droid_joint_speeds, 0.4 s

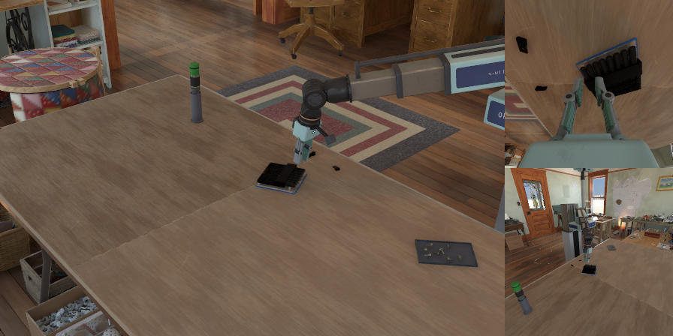R joints 43 80 110 110 -6 -73 44, 547 -491 73, 3 -16 -99, 100 9 1, 21. Torso joints 685. Base. Camera 1781 723 1040, -56 -66 -50, -76 65 -1

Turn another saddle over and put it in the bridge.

[0.09, -0.09, -0.073, -0.073, -0.02, -0.01, 0.54, 0.78, 0.000, 0.000, 0.000, 0.000]
